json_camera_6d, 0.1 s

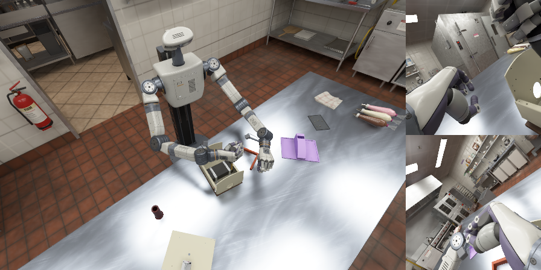R 204 50 1032, 75 -54 37, 64 49 -59, 0, tips 18 31 122, 22 42 123, 5 41 122, -10 39 73, -22 38 72. L 304 202 1059, -19 97 16, 3 -16 99, 3, tips 17 -34 107, 18 -60 108, 6 -43 74, -10 -40 66, -21 -39 59. Base. Camera 1075, -7 -66 -75
{"right": {"position": [0.204, 0.050, 1.032], "rotation": [-0.132, -0.682, -0.719, 0.643, 0.493, -0.586], "gripper": 0.000, "thumb": [0.018, 0.031, 0.122], "index": [0.022, 0.042, 0.123], "middle": [0.005, 0.041, 0.122], "ring": [-0.010, 0.039, 0.073], "little": [-0.022, 0.038, 0.072]}, "left": {"position": [0.304, 0.202, 1.059], "rotation": [-0.982, -0.187, -0.005, 0.025, -0.160, 0.987], "gripper": 0.003, "thumb": [0.017, -0.034, 0.107], "index": [0.018, -0.060, 0.108], "middle": [0.006, -0.043, 0.074], "ring": [-0.010, -0.040, 0.066], "little": [-0.021, -0.039, 0.059]}, "base": [0.000, 0.000, 0.000]}

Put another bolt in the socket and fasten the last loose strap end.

{"right": {"position": [0.199, 0.051, 1.034], "rotation": [-0.128, -0.682, -0.720, 0.701, 0.452, -0.552], "gripper": 0.000, "thumb": [0.019, 0.035, 0.121], "index": [0.021, 0.039, 0.121], "middle": [0.005, 0.041, 0.122], "ring": [-0.010, 0.041, 0.066], "little": [-0.020, 0.039, 0.060]}, "left": {"position": [0.303, 0.202, 1.059], "rotation": [-0.982, -0.187, -0.005, 0.025, -0.159, 0.987], "gripper": 0.003, "thumb": [0.017, -0.033, 0.107], "index": [0.018, -0.060, 0.108], "middle": [0.006, -0.043, 0.074], "ring": [-0.010, -0.040, 0.066], "little": [-0.021, -0.039, 0.059]}, "base": [0.000, 0.000, 0.000]}
